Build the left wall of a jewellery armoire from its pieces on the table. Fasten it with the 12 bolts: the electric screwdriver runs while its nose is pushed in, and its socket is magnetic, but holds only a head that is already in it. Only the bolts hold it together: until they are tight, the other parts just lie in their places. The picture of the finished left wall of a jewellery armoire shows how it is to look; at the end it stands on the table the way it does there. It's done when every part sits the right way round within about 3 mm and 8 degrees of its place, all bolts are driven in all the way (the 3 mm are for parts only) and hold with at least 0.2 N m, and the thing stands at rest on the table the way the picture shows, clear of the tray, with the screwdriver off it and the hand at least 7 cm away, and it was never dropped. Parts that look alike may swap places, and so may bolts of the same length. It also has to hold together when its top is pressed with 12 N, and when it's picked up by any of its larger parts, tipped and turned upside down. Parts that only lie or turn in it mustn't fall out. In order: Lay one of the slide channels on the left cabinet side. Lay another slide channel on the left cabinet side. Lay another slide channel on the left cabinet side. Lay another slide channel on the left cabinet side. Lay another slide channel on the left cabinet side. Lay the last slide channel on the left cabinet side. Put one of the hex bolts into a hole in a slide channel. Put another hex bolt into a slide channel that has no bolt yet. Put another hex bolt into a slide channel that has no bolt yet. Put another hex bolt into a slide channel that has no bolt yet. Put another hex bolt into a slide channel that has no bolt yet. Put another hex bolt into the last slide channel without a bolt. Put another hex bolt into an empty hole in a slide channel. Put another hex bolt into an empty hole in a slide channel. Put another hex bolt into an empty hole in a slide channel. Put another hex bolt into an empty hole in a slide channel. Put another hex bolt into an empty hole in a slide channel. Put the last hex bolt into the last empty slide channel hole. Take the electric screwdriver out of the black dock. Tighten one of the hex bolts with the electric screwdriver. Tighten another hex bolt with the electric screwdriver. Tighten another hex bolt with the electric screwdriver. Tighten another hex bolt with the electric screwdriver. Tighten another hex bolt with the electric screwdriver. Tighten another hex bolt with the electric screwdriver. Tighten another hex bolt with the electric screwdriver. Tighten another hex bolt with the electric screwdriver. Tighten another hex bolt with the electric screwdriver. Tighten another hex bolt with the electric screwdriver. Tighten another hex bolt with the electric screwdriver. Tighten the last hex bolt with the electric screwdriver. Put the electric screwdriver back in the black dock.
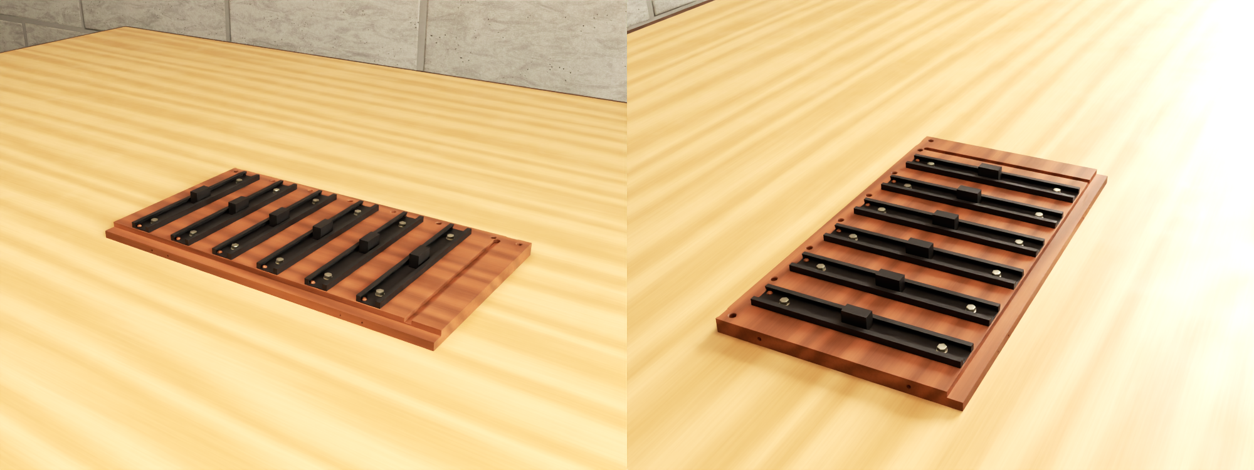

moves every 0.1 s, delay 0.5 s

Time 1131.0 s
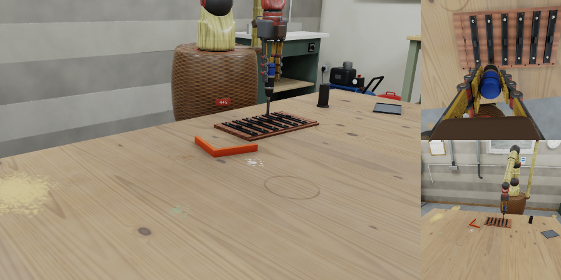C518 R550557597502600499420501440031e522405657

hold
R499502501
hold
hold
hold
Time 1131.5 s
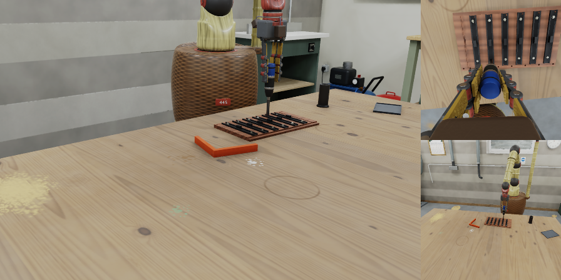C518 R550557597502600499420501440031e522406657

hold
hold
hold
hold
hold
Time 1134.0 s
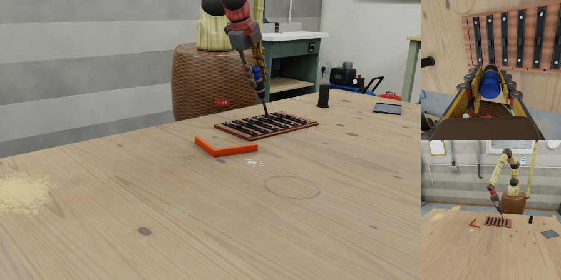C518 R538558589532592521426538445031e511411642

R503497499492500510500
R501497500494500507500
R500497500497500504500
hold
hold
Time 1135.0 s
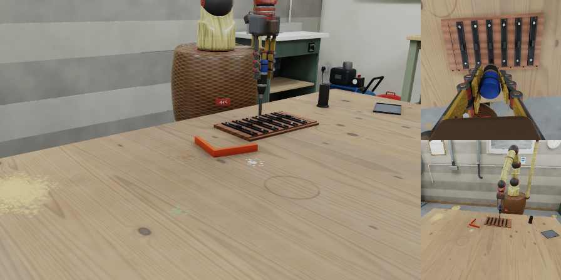C518 R542553589502600499420501440031e519405655

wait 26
R498498501
R496499501500500499500
R493500500
R492501500500500499500
R494502501
R497502502
R499500502
R500499503
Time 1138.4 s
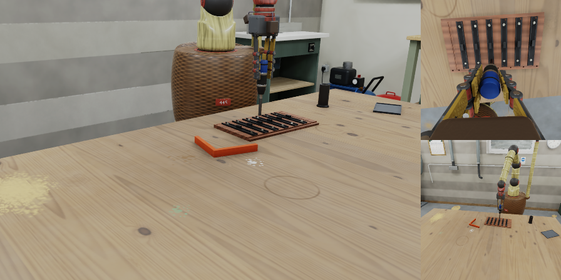C518 R542554589503600499420502440031e518405655

R500498504
R500498505
R500498504
R500499504
R500499503
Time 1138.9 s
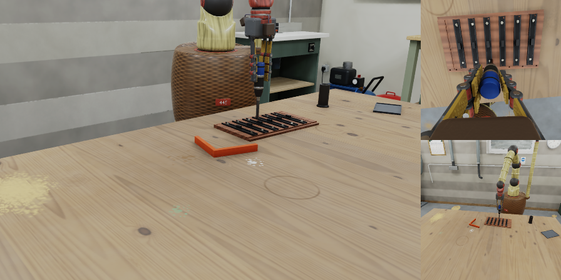C518 R540556589503600499420502440031e518406654

hold
R499499502
hold
hold
R499499500
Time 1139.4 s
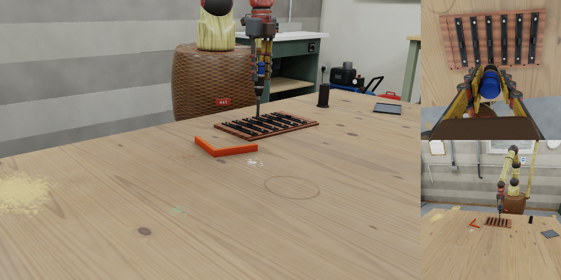C518 R540555590503600499420502440031e518405655

R498500500
hold
R499501501
R499501501
R499502501
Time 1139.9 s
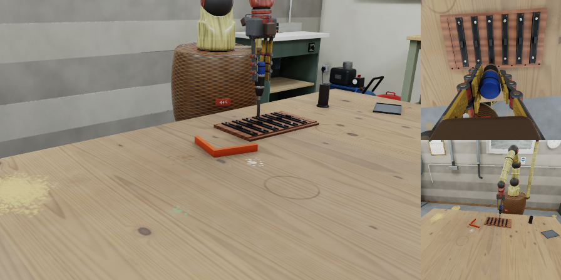C518 R541555591504600499420502440031e518405655

R499502501
R499502501
R498502501
R499502501
hold
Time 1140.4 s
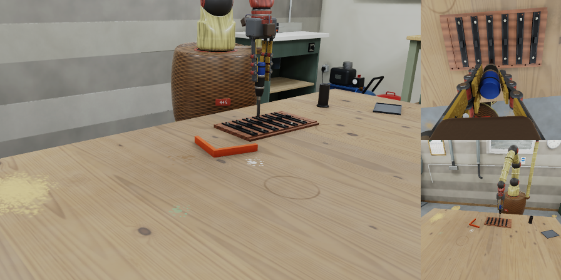C518 R541556591504600499420502440031e518406655

R499502501
hold
R499503502
hold
hold
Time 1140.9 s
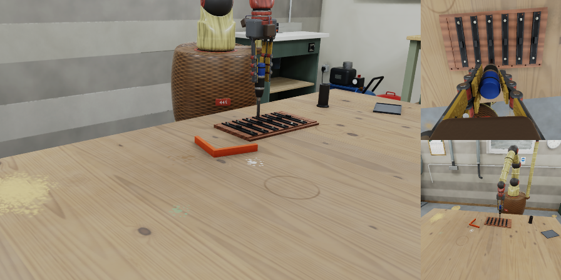C518 R541557591503600499420502440031e518406654

hold
hold
R498503501
hold
hold
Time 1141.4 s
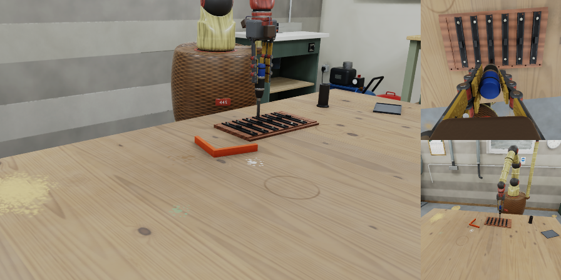C518 R541557591503600499420502440031e519406654

hold
hold
hold
hold
hold
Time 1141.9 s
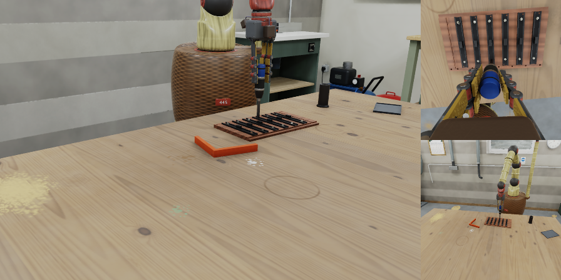C518 R541557591504600499420502440031e519406654

hold
R499503502
hold
hold
hold
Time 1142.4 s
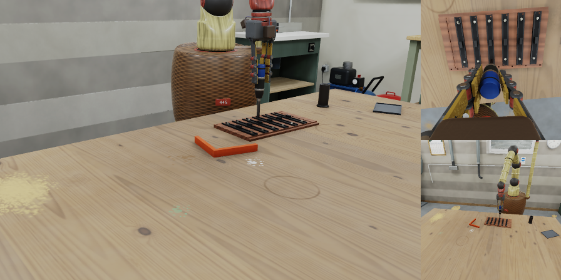C518 R541557591504600499420502440031e519406654

hold
hold
hold
hold
hold
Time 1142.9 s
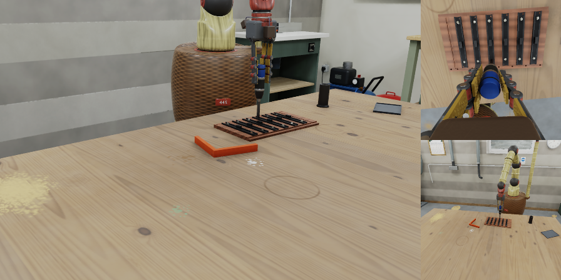C518 R541558591503600499420502440031e519406653

hold
hold
hold
hold
hold
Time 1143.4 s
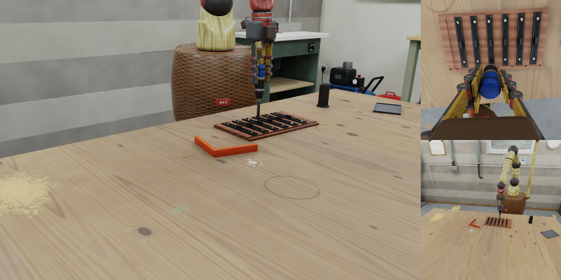C518 R541558591503600499420502440031e519406654

hold
hold
hold
hold
hold
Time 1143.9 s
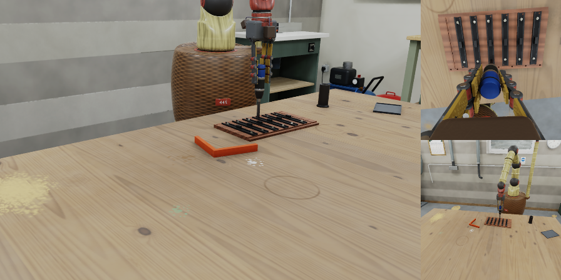C518 R541558591503600499420502440031e519406654

hold
hold
hold
hold
hold
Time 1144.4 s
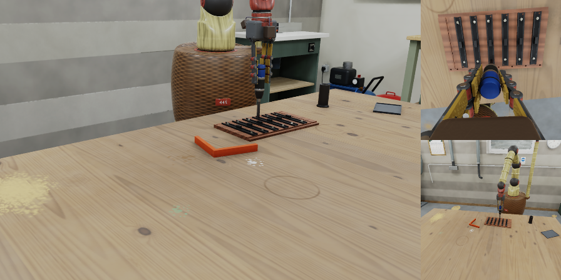C518 R541558591503600499420502440031e519406654

hold
hold
hold
hold
hold
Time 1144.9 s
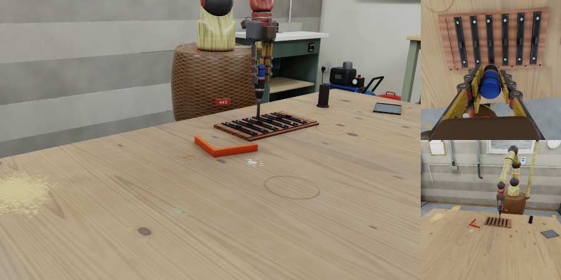C518 R541558591503600499420502440031e519406654

hold
hold
hold
hold
hold
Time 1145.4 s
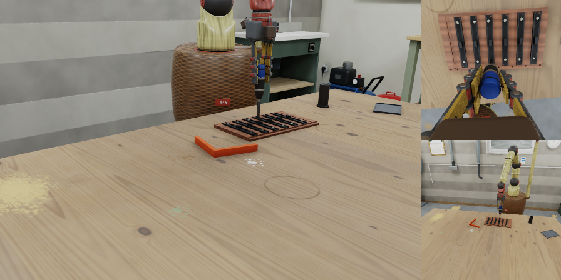C518 R541558591503600499420502440031e519406654

hold
hold
hold
hold
hold
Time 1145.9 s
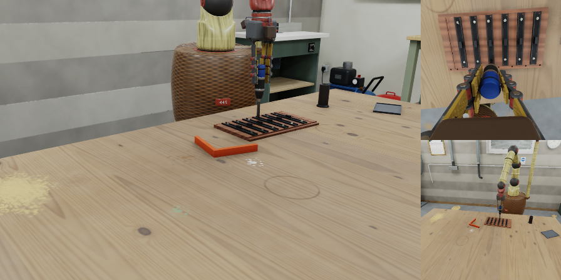C518 R541558591503600499420502440031e519406654

hold
hold
hold
hold
hold
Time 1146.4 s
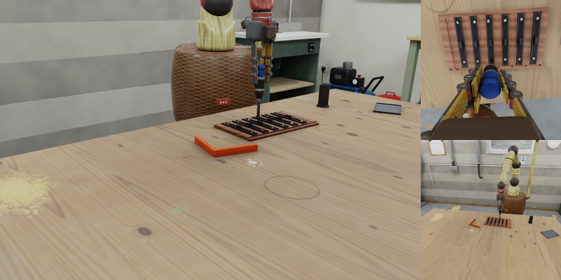C518 R541558591503600499420502440031e519406654

hold
hold
hold
hold
hold
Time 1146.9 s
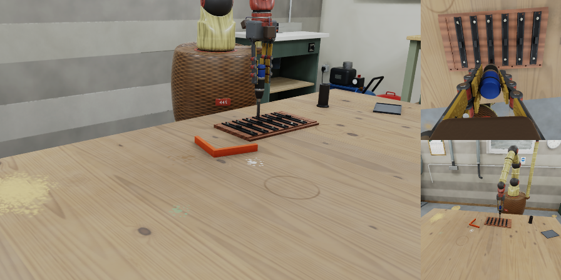C518 R541558591503600499420502440031e519406654

R498501501
R497501501501500499500
R496500499502500497500
R493499498503500496500
R490499496504500494500
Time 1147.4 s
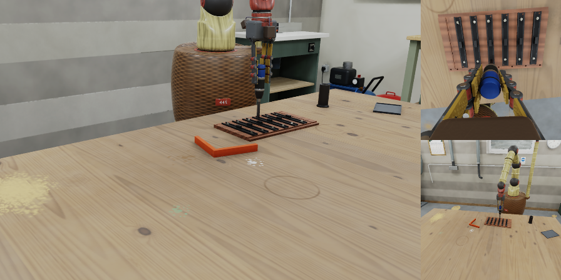C518 R541558591503600499420502440031e519406654

R487500494506500492500
R485501492507500491500
R485502491508500491500
R485502490507500491500
R486502491507500491500
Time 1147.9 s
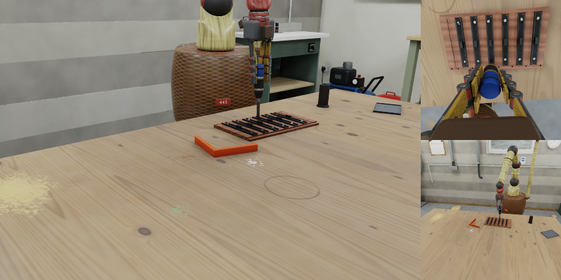C518 R539557589509600503420509440031e516407651

R487501493506500492500
R492497497503500496500
R497492500
R502488502496500505500
R505486502493500509500
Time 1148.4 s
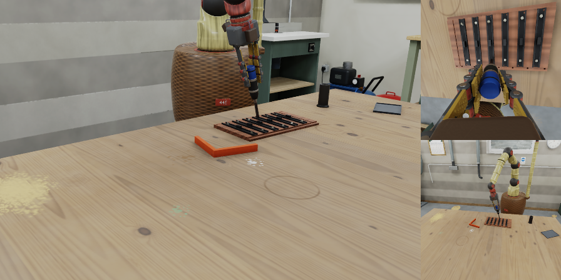C518 R532558584528594517425533443031e508413638

R506488502492500511500
R505491500491500512500
R504495499491500513500
R504496498491500513500
R503497499492500510500
